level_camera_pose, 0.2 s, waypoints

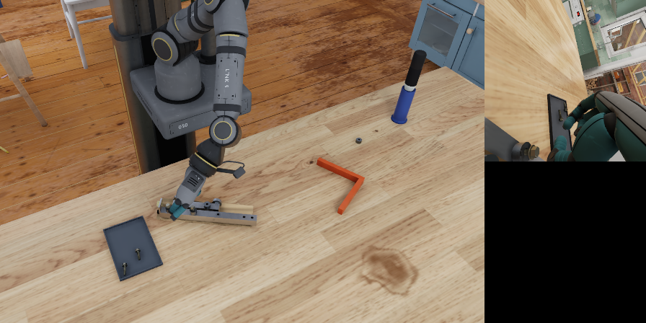R -137 792 643, -43 90 2, -37 -16 -91, 5, tips 15 27 89, 15 52 91, 5 37 58. Base. Camera 846, 1 70 72, 100 -1 0
R466698411457590502463484409005t500500500i500500500m500500500 B500500500

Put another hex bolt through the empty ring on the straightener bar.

R459699406474596501439484422005t500499501i500501501m500500505
